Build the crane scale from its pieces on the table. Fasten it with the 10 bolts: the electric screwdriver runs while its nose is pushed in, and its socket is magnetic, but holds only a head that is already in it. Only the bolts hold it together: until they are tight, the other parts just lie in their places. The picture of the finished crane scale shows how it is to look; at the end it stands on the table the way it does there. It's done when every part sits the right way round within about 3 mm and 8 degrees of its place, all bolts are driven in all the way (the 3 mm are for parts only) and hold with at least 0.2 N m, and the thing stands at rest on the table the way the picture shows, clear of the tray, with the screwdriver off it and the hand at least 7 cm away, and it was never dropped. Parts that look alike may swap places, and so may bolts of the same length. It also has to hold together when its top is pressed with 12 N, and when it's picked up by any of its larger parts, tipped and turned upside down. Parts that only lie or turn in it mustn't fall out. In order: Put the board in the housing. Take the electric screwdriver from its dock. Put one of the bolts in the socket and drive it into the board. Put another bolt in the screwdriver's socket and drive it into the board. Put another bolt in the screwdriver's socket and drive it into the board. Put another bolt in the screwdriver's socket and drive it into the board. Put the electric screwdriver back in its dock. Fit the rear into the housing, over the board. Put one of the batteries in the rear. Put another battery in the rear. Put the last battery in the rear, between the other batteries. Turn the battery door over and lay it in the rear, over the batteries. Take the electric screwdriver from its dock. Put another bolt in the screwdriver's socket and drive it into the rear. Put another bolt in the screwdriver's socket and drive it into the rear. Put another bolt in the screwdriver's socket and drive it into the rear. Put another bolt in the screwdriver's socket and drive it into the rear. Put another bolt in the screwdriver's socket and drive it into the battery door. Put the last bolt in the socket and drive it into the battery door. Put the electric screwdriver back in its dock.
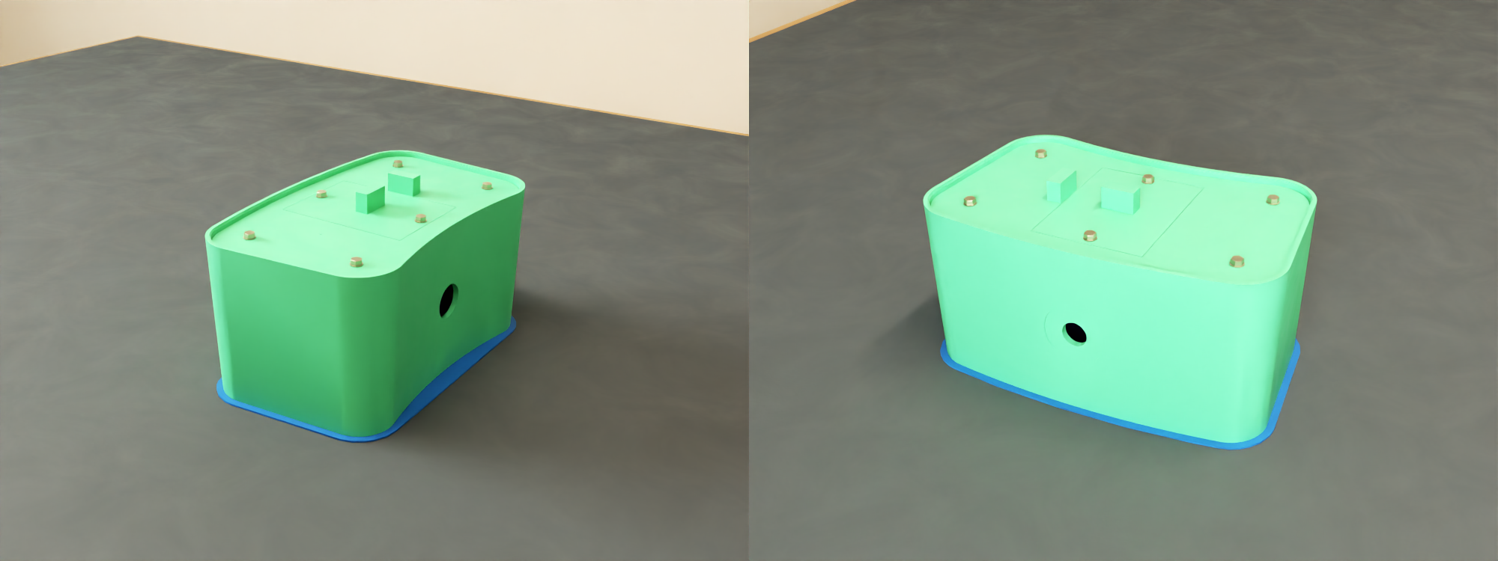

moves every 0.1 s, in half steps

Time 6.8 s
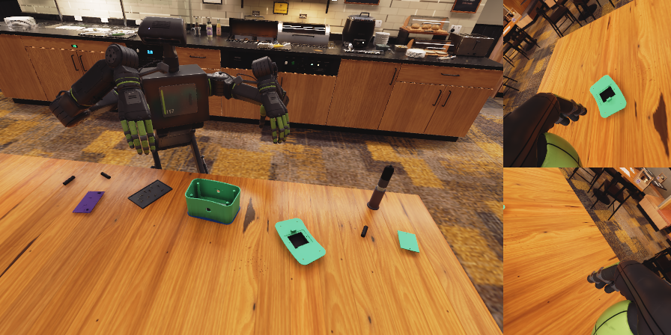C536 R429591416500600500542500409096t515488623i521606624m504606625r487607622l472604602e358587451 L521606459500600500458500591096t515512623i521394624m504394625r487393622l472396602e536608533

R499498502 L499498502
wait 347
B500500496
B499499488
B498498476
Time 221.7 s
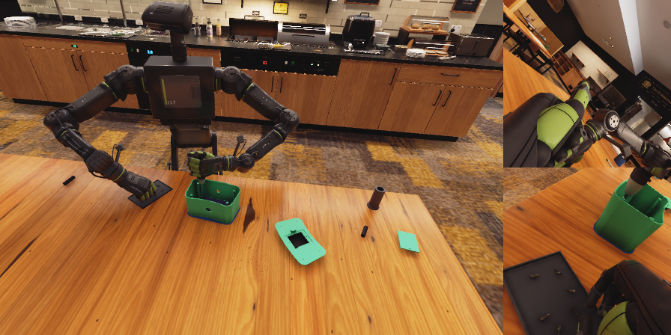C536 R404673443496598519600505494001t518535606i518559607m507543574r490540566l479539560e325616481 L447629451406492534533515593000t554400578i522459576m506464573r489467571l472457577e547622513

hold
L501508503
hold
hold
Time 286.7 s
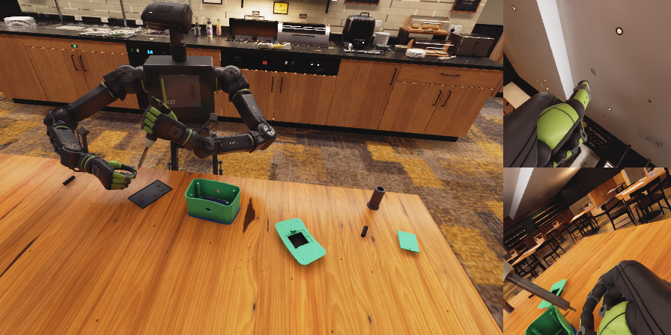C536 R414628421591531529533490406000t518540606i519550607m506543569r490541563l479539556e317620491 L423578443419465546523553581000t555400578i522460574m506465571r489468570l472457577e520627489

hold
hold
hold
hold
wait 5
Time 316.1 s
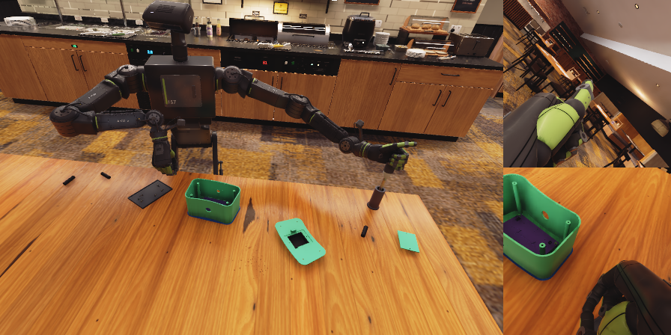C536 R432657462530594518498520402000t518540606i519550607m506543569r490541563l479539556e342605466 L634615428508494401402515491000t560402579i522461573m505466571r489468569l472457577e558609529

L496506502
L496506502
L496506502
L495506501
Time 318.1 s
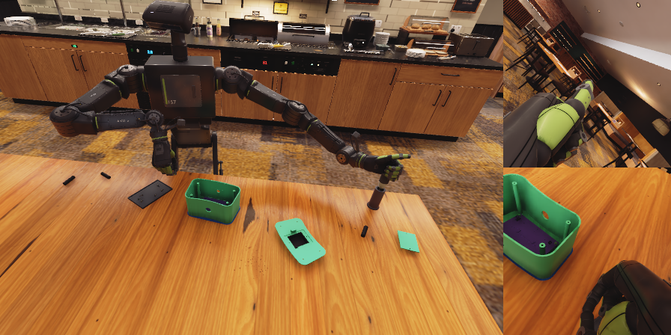C536 R432657462530594518498520402000t518540606i519550607m506543569r490541563l479539556e342605466 L634628428508494401402515491000t560402579i522461573m505466571r489468569l472457577e554614523

L497506501
L495506501
L495504504e500502496
L495506504
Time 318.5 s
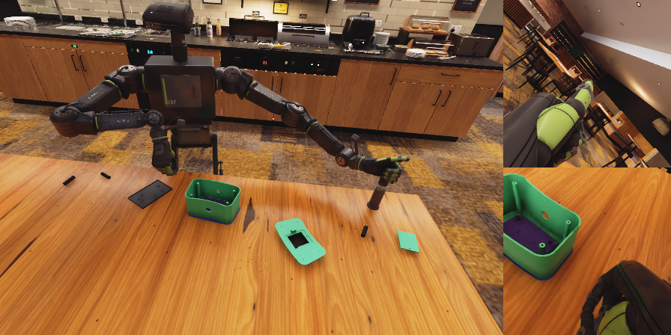C536 R432657462530594518498520402000t518540606i519550607m506543569r490541563l479539556e342606466 L634630428508494401402515491000t560402579i522461573m505466571r489468569l472457577e553615521

L498504503
L496506502
L496506502
L496494502
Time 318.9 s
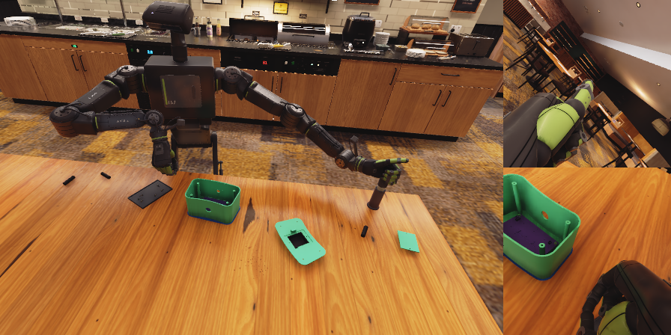C536 R432657462530594518498520402000t518540606i519550607m506543569r490541563l479539556e342606466 L634632428508494401402515491000t560402579i522461573m505466571r489468569l472457577e552616518

L498492503
hold
hold
L495494504
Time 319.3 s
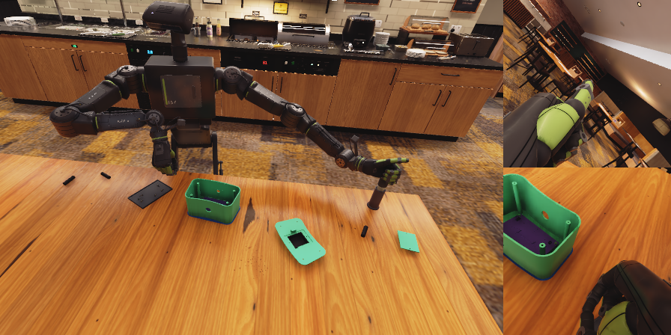C536 R432657462530594518498520402000t518540606i519550607m506543569r490541563l479539556e342606466 L634631428508494401402515491000t560402579i522461573m505466571r489468569l472457577e552616519

hold
L497496505500500500500
Li500496506m500495508r500495508l500498502
Lt501500500i500481523m500477530r499479525l499487510
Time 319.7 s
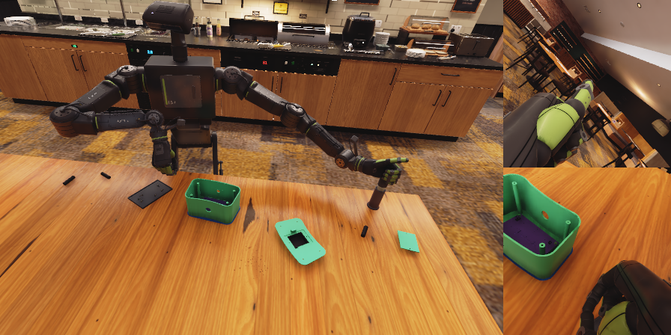C536 R432657462530594518498520402000t518540606i519550607m506543569r490541563l479539556e342606466 L634632428508493401402515491000t560402579i522459577m505464575r489466574l472455579e552616519

Lt505502501i501467529m499458538r498462531l498479513
Li501467523m500457529r498460526l497481509
Li501475510m500472511r499474511l498489505
L497496501i501487503m500487503r499487504l498494501
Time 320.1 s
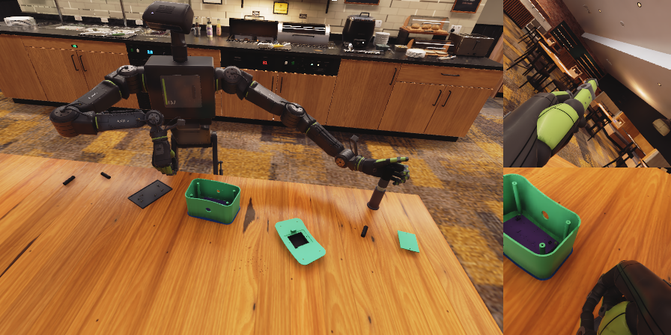C536 R432657462530594518498520402000t518540606i519550607m506543569r490541563l479539556e342606466 L634631428508493401402515491000t564404580i522425604m505421610r487426604l469435590e552616520

Lm500495501
hold
Ll500499500
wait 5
L497496505
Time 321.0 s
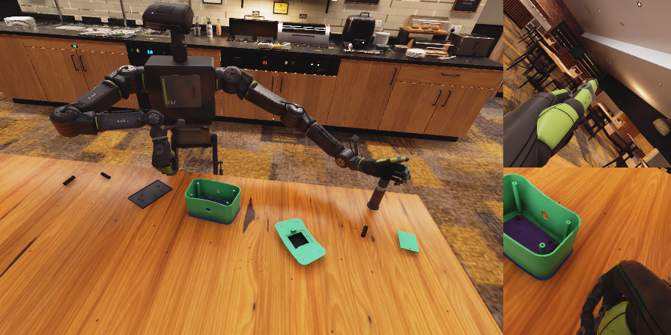C536 R432657462530594518498520402000t518540606i519550607m506543569r490541563l479539556e342606466 L634631428508494401401515491000t565404580i523420605m505416611r486422605l468432591e552616519

L507494520
L519494539
L523496563
L521498578
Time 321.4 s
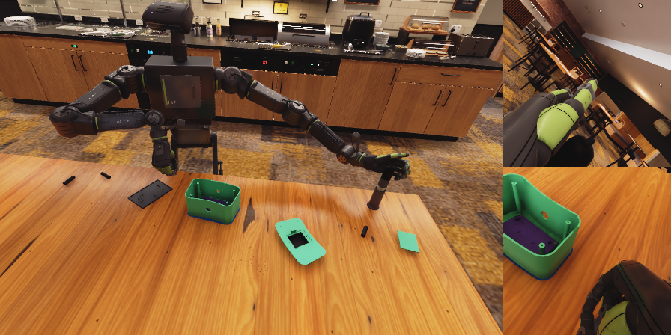C536 R432657462530594518498520402000t518540606i519550607m506543569r490541563l479539556e342606466 L639631438509494401402515491000t565404580i523420605m505416611r486422605l468432591e555615525

L520496584
L515496581
L511496567
L510496550
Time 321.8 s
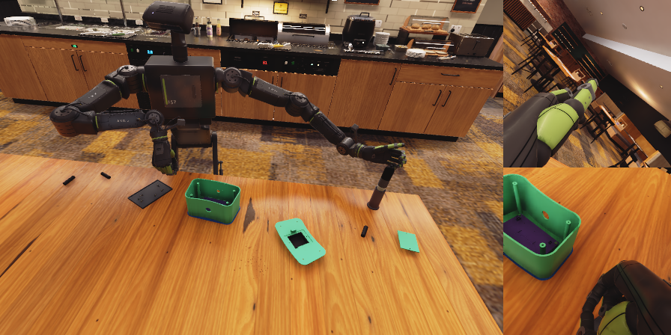C536 R432657462530594518498520402000t518540606i519550607m506543569r490541563l479539556e342606466 L643631454509494401402514491000t565404580i523420605m505416611r486422605l468432591e559611539

L503496527
L499496509
hold
hold
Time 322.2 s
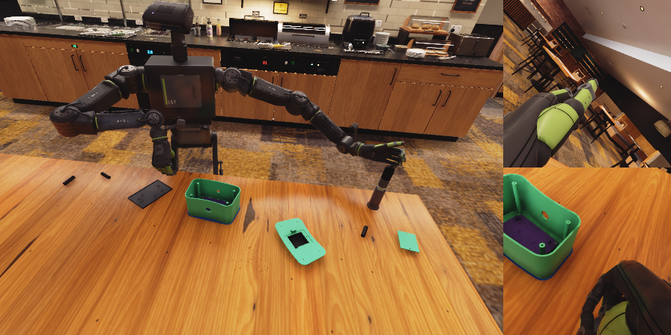C536 R432657462530594518498520402000t518540606i519550607m506543569r490541563l479539556e342606466 L644632456508494401401515491000t565404580i523420605m505416611r486422605l468432591e560611540

L496496502
hold
hold
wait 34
L496486502
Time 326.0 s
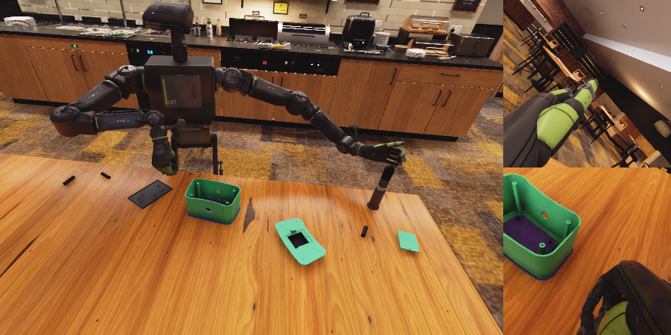C536 R432657462530594518498520402000t518540606i519550607m506543569r490541563l479539556e342606466 L644632456508494401401515491000t565404580i523420605m505416611r486422605l468432591e560611540

L496460502
L496442502
L496438502
L496452502
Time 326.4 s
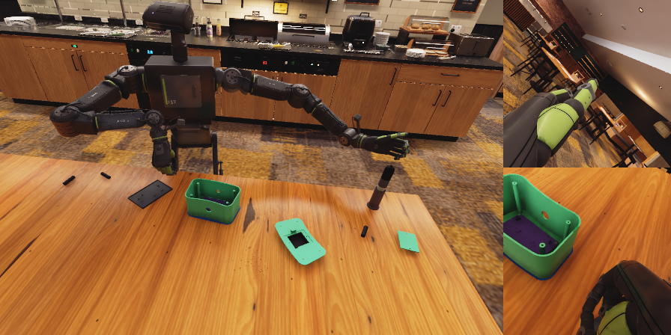C536 R432657462530594518498520402000t518540606i519550607m506543569r490541563l479539556e342606466 L644620456509494401402515491000t565404580i523420605m505416611r486422605l468432591e562604545

L496474502
hold
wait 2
Lt501501500i500500501
Lt510515509i499496509m500507498r500502500
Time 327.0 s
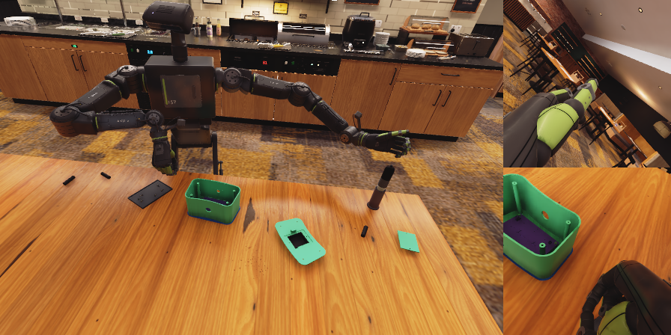C536 R432657462530594518498520402000t518540606i519550607m506543569r490541563l479539556e342606466 L644619456508494401402515491000t565404580i523419605m505416611r486422605l468432591e562602546

Lt510545529i496487518m500522490r501514494l501506498
Lt487574542i493479517m500533477r502530480l505518491
Lt446590534m501532472r503533467l509526478
Lt447567517i496493502m501517478r502522471l508523476
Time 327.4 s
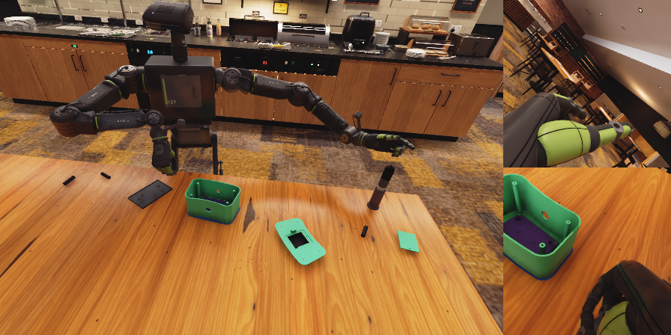C536 R432657462530594518498520402000t518540606i519550607m506543569r490541563l479539556e342606466 L644619456508494401402515491036t557474622i517398624m505449590r488451586l471450581e562602546

Lt461537501i498496499l507511480
Lt485514497i499497499m501502493r501501493
Lt492505498m500502495r501501495l502500495
Lt496502499l501500497
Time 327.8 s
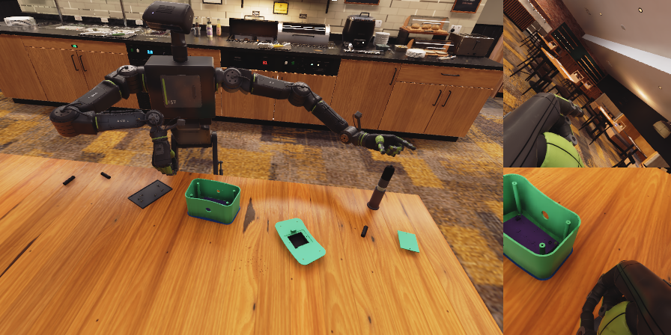C536 R432657462530594518498520402000t518540606i519550607m506543569r490541563l479539556e342606466 L644619456508494401401515491072t517511623i515394624m506456576r490459568l478461561e562602546

Lr500501498
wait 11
Rt500502499i500498499
Rt501509495i501493495r500500499
Rt502516490i503486490m500501499r500500498l500501499 L497496501
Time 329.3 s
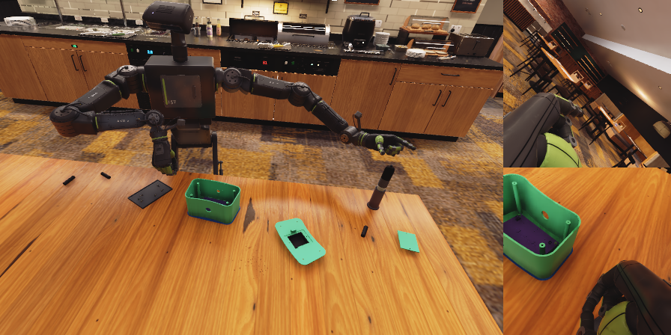C536 R432657462530594518498520402000t518540606i520550607m506543569r490541562l479539556e342606466 L644619456508494401401515491072t515512623i515394624m506457575r490460566l478461559e562602546

Rt503522485i504481485m500500497r500500497l500501498 Le499510502
Rl501501498
Rt504517489i503485489m500500497r500501497l500501498 Le497516505
Rt502510494i501492494l500501498
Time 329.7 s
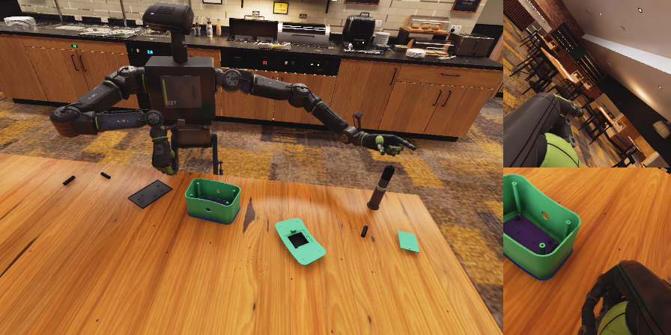C536 R432657462530594518498520402000t517542606i520550608m506543566r490541559l479541554e342606466 L644619456508493401401515491072t515512623i515394624m506457575r490460566l478461559e562604547

Rt502509495i501493495m500501500r500501499l500500499 Le495518504
Rr500500501l500499501 Le495522504
Rt502510494i501492494m500500502 Le495522504
Le495520501
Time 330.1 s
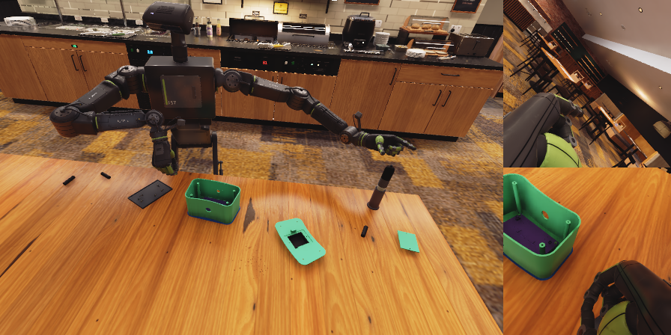C536 R432657462530594518498520402000t517542607i520550608m506544567r490542559l478540554e342606466 L644619456508494401401515491072t515512623i515394624m506457575r490460566l478461559e561608548

Le495520501
R494496499t503511493i502491493 L493494500501502498500t500490502i500510502e495518504
R476488481498498503500i502490493 L474490489510506494500t500483502i500517502
R456480460493496508500 L450480478519510491500t500484501i500516501e502488529
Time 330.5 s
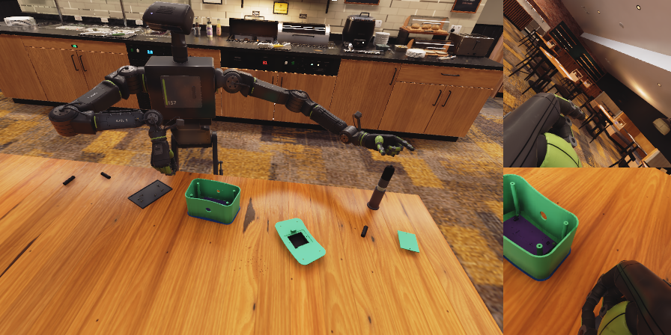C536 R430656460528594518499519402000t517542607i519550608m506544567r490542559l478540554e340605467 L642619455506497400402517493059t515504625i515404626m506457575r490460566l478461559e560611550

R440474444491496511500 L435474468524512486500t500489500i500511500
R432468434490494513500i502491493 L428476464528514484500t500490500i500511500
R429470432489494514500 L427478462530516485500t500486500i500512500
R427470436489494514500i502490493 L427478462530518485500t500488500i500512500
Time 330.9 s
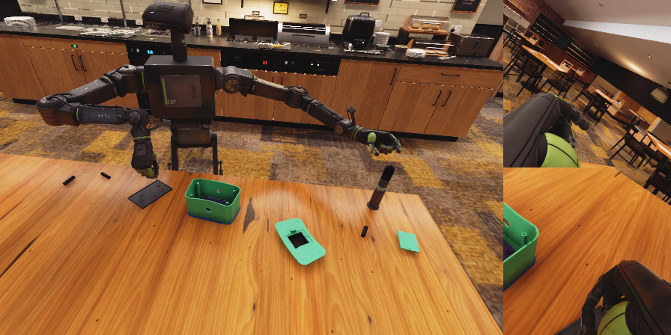C536 R418651448520597513501513401000t516542607i519550608m506544567r490542559l478540554e329597472 L629616448498515401404526506039t515491625i515417626m506457575r490460566l478461559e560610556

R425468435490494513500t503512492 L429482463528518484500t500490500i500512500e491532499
R423468434489494514500e462470529 L429484463528516484500t500492500i500510500
R424466432489494514500t503511493 L429488463528516484500t500492500i500506500
R427466431490496513500 L430488461528516484500t500497499i500505499
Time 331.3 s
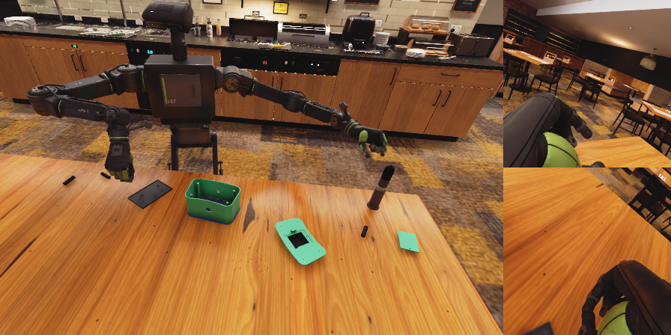C536 R401644433508599506505505400000t516542607i519550608m506544567r490542559l478540554e320591479 L614613440489537408409534524019t515478625i515431626m506457574r490460566l478461559e558614554

R437472442491496511500 L431494459530516485500t501485496i502517495m500500498r500500498l500500498
R451476453492496509500 L431492459530516485500t502475491i504527490m500500497r500500497l501500497
R471488474496498507500 L430492461530516485500m500500497r500500497
R490494494 L429494463530516485500t499509503i498486504m500500502r500500502l500500502
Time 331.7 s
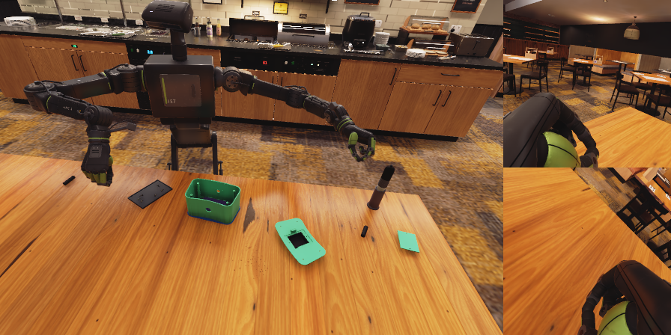C536 R388639420500600501508501400000t516542607i519550608m506544567r490542559l478540554e318589481 L596613430484561422418536545000t516460620i518450620m506457572r490460563l479461557e561607550

R497498501 L429494463528516484500m500500502r500500502l500500502
L427494462528516484500m500500502r500500502
L426494461530516485500r500500501l500500501
L426496461530516485500
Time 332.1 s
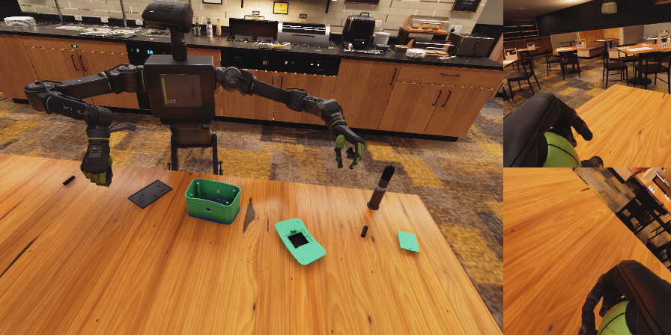C536 R388639420500600500507500400000t516542607i519550608m506544567r490542559l478540554e318589481 L581614422484578440429533562011t515472624i516434625m506457574r490460565l479461559e560608538

L426502461528516484500
L427514462528516484500
L431538464527514486500
L436562467524514486500
